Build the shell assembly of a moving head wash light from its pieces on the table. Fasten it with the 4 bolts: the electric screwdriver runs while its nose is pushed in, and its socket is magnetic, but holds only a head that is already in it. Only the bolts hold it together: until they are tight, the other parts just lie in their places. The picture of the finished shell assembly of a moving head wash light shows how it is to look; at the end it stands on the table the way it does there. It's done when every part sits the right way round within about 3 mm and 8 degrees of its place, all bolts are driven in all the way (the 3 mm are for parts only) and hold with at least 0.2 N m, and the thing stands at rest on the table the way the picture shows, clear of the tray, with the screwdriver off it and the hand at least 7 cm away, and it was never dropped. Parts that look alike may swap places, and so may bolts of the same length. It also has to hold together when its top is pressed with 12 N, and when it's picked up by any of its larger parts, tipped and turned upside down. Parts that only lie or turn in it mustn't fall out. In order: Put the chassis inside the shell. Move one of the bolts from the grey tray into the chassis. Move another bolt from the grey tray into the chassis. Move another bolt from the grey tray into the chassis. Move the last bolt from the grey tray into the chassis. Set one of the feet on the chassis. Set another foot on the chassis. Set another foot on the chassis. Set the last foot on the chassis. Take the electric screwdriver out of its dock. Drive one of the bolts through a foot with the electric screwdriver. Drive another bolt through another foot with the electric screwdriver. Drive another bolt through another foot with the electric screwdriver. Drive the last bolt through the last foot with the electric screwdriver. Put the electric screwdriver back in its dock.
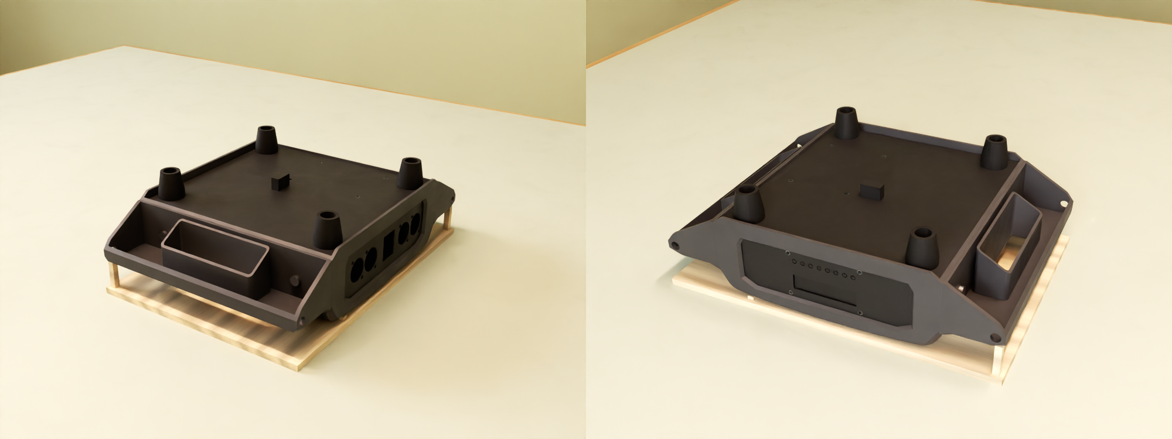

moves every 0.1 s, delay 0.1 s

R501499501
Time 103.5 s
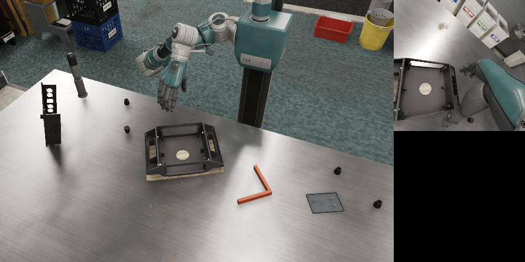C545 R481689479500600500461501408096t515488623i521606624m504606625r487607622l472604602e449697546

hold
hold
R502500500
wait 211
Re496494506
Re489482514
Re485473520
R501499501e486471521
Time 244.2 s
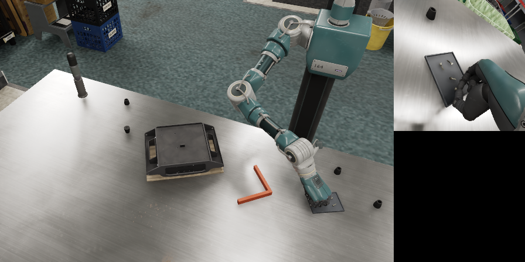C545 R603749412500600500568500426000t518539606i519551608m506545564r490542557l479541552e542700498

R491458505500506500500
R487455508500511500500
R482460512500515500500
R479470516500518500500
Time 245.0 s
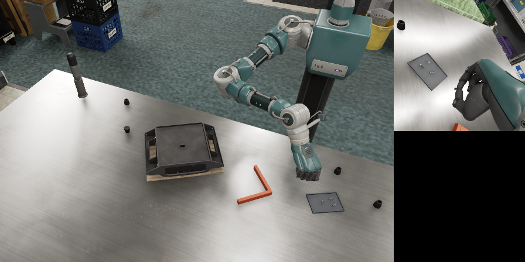C545 R589723420501600500538500407000t518539605i520551607m506545564r490542557l479541552e528689506

R475498518500519501500
R474500518501519500500i500496498
R474500518501519500500
R474500518500519501500
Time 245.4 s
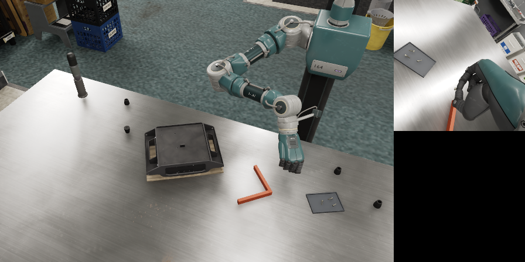C545 R577722427500600500511500401000t518539606i520551608m506545564r490542557l479541552e522688515

R475499518500519501500
R475498517500519500500
R475498517500519500500
R476499519501518501500e492495517
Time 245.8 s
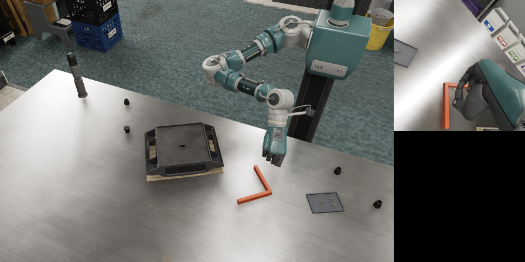C545 R566722434500600500484500401000t518539606i519551608m506545564r490542557l479541552e518688523

R476500519501518501500
R476499517500519501500
R477500516500519500500
R477499516500519500500
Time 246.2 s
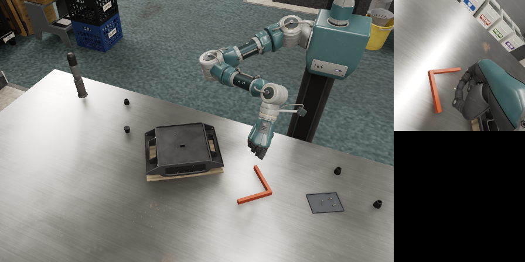C545 R555722442500600500458500409000t518539606i519551608m506545564r490542557l479541552e515687530

R477499517501519500500
R477499519500519500500
R476499519500519501500
R476500519501519501500
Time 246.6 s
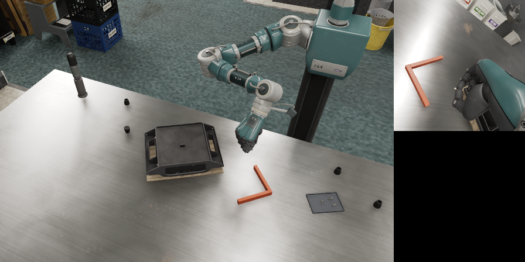C545 R545722448500600500434500425000t518539606i519551608m506545564r490542557l479541552e513687535

R476500518501519500500e496495512
R475500518500519500500
R475500517500519501500
R475501516500519501500
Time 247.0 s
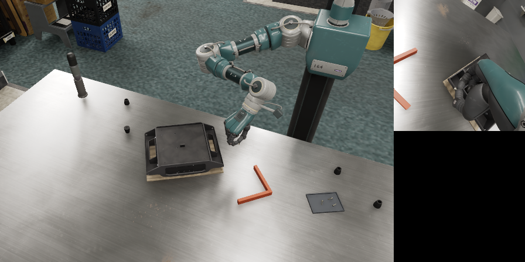C545 R534722456500600500416500445000t518539606i519551608m506545564r490542557l479541552e512685540

R475500515500519500500
R474499515500519500500
R474499516501519500500
R475500517501518500500
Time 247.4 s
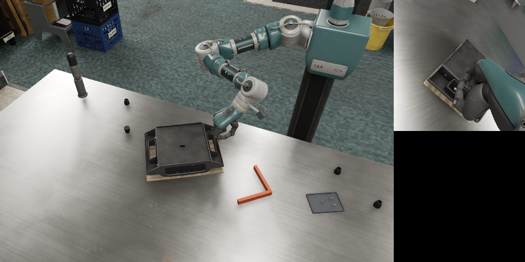C545 R523722462500600500404500471000t518539606i519551608m506545564r490542557l479541552e511685544

R476500518500518501500e498495510
R476499519500519501500
R476499519500519500500
R476500518500519500500
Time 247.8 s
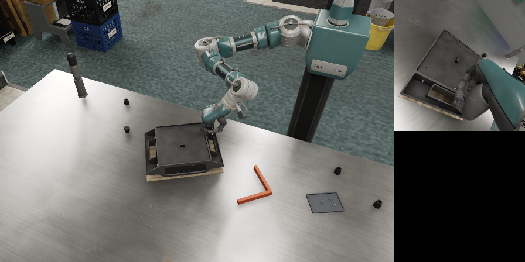C545 R512722469500600500400500497000t518539606i519551608m506545564r490542557l479541552e510683548

R476501517500519501500t500502499
R476502517501519501500i501496497
R479507515501516500500
R484513512500512500500
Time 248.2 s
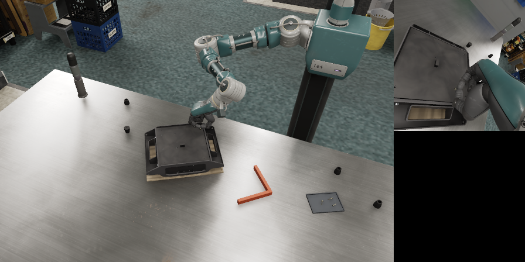C545 R501723477500600500403500525000t518539606i519551608m506545564r490542557l479541552e510683551

R491515508500507500500
R497513504500503501500
R501508501500501501500
hold
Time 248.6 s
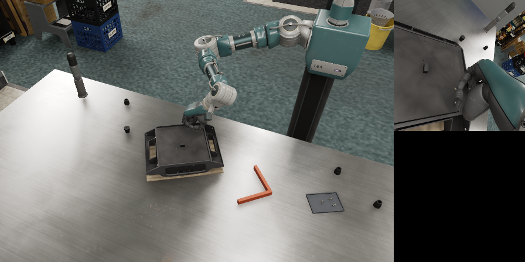C545 R496728480500600501407500536000t518539606i519551608m506545564r490542557l479541552e510684553

R502500501
hold
hold
hold
